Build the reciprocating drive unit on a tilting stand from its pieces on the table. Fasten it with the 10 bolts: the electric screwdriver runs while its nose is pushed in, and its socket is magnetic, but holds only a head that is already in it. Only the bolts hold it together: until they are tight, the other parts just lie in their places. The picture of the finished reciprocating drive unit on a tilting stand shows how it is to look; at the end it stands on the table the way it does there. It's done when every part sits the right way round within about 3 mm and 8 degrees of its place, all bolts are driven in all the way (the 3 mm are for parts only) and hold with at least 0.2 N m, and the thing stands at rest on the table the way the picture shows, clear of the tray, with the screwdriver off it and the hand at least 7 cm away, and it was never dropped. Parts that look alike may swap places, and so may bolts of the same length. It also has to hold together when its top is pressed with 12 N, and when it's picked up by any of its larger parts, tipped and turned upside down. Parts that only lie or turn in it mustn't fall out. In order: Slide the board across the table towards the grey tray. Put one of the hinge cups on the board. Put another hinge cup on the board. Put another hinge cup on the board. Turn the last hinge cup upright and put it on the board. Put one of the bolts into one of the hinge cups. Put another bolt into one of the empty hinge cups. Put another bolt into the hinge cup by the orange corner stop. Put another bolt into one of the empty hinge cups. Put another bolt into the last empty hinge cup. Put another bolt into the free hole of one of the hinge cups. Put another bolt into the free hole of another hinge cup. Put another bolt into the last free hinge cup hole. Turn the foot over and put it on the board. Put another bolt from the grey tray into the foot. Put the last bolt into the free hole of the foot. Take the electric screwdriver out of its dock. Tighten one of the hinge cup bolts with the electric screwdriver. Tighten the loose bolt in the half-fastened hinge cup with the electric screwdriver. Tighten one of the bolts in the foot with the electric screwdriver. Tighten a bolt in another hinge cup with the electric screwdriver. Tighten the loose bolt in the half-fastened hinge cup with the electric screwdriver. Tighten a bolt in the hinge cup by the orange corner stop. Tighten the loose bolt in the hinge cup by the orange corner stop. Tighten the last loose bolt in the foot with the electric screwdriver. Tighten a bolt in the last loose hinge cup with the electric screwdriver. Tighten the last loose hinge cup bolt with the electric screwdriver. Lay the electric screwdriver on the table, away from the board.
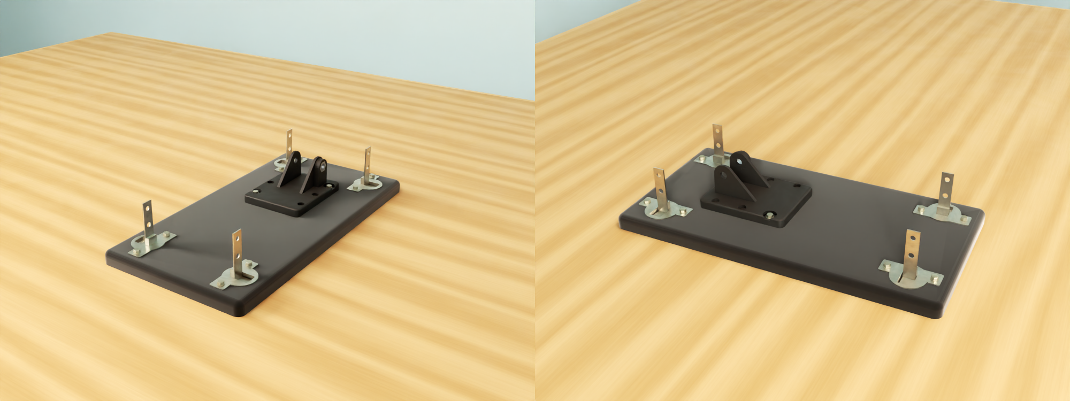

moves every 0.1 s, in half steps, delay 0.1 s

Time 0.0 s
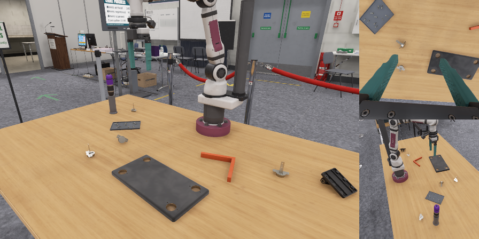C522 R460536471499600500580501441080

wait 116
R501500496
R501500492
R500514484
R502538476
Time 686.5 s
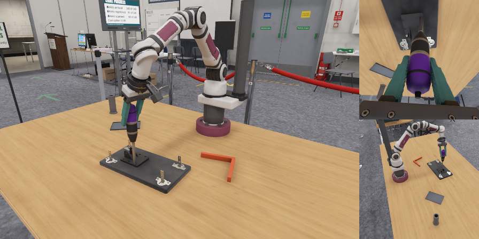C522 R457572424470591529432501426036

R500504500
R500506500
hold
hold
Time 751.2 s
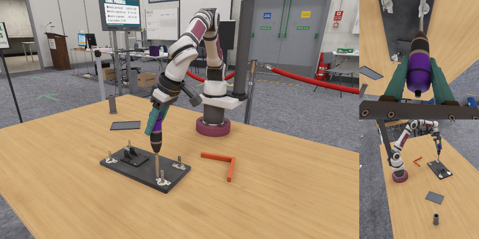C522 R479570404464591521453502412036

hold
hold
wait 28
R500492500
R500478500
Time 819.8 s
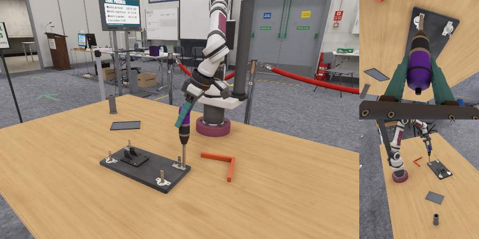C522 R499571419462591517464502407036

R500510500
R500510500
R500508500
hold
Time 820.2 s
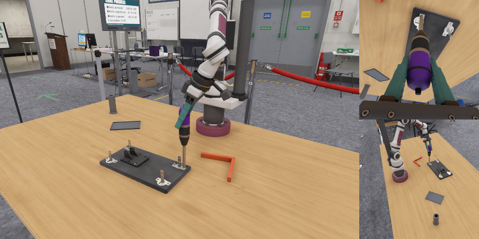C522 R499572419461591517463502407036

hold
hold
hold
R500506502
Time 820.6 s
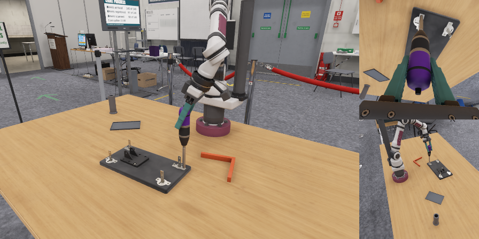C522 R499572419461591517464502407036

hold
hold
hold
hold
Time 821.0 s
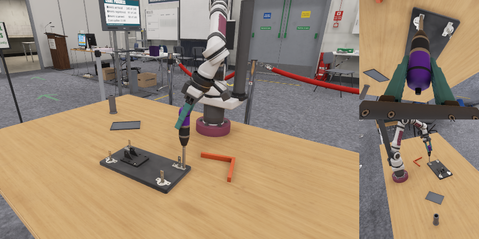C522 R499572419461591517464502407036

hold
hold
hold
hold
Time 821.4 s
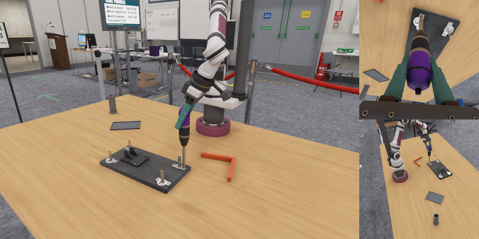C522 R499572419461591517464502407036

hold
hold
hold
hold
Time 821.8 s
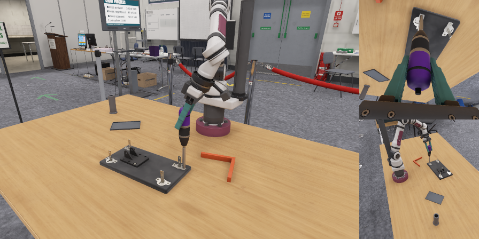C522 R499572419461591517464502407036

hold
hold
hold
hold
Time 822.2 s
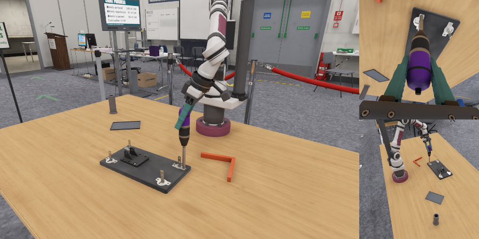C522 R499572419461591517464502407036

R500502500
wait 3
R500504502
hold
hold
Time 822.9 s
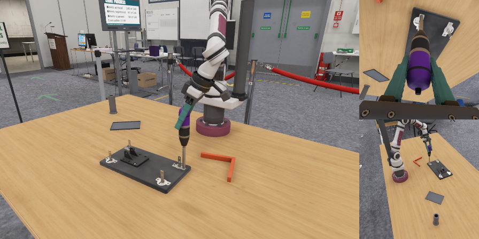C522 R499572419461591517464502407036

R500504500
hold
hold
hold
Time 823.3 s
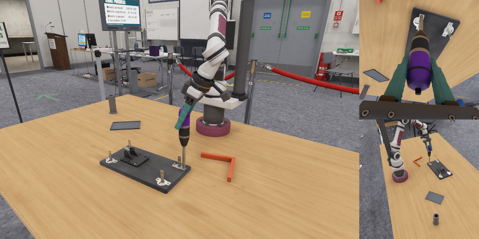C522 R499572419461591517464502407036

hold
hold
hold
R500504502
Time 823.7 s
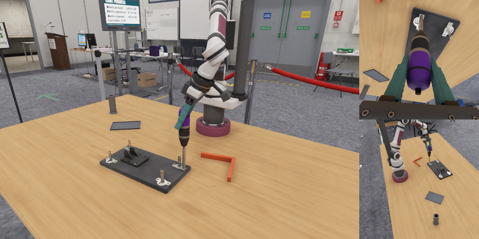C522 R499573419461591517464502407036

hold
hold
R500504500
hold
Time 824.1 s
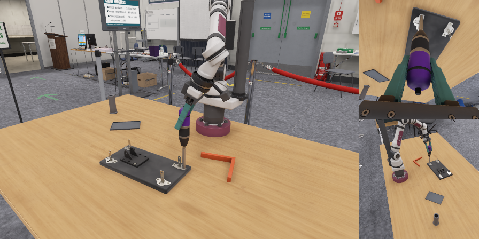C522 R499573419462591517464502407036

hold
hold
hold
R500504502
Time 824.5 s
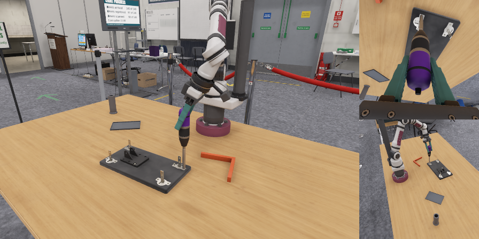C522 R499573419461591517464502407036

hold
R500504500
R500504500500500500500
hold
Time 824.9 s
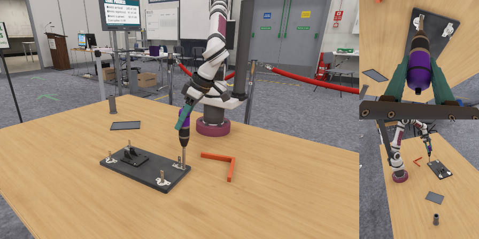C522 R499573419461591517464502407036

hold
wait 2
R500506500
hold
hold
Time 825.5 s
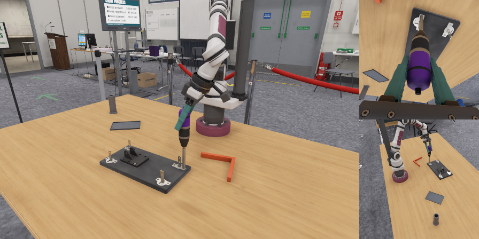C522 R499573419461591517464502407036

hold
hold
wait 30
R500502502
R500496502
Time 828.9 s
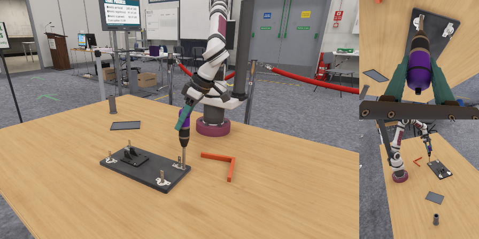C522 R499573419461591517464502407036

R500496500
R499498494502500500500
R496500485506500499500
R493500479508500497500
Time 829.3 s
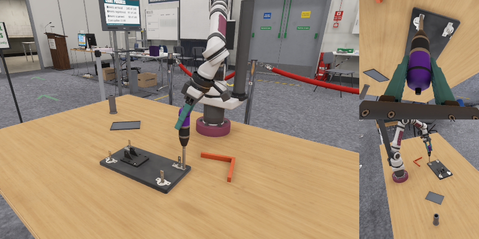C522 R499572419462591518464503407036

R492502475508500497500
R490504470510500497500
R491504468510500497500
R491506468511500496500
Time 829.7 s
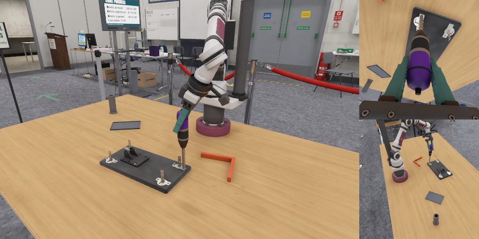C522 R498573414465589529464515408036

R491508468513500496500
R490508470512498498500
R490508472510498497500
R490510474510498497500
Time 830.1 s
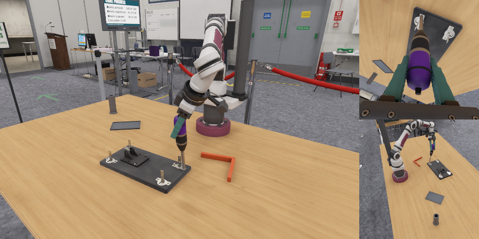C522 R496574408468585541464530411036

R491510476510500497500
R492508483508500497500
R496504487504498499500
R497496492502498500500
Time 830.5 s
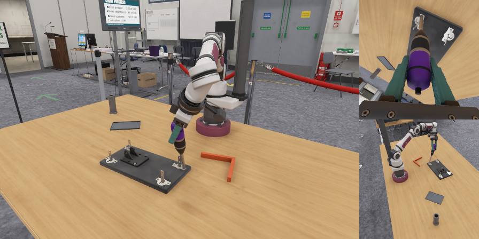C522 R495575404472582550466540415036

R499486496500500500500
R500474500
R499468506493502503500
R498466514483504508500
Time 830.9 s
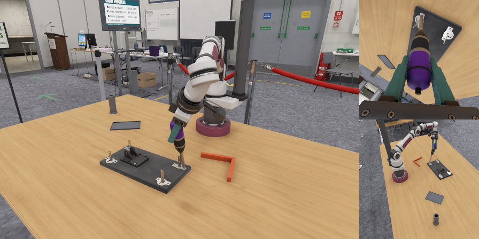C522 R495573403472581551466541415036

R499466520475506508500
R501464522472508510500
R501464522470508510500
R501464522470508510500
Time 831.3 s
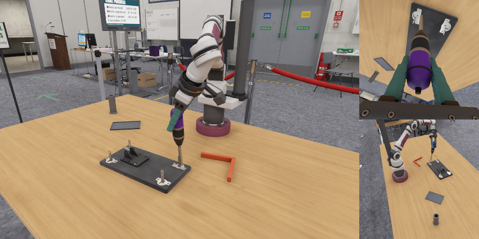C522 R494566407468587538460524411035

R503468523475508508500
R505476523481506505500
R501488518490504503500
R501500508
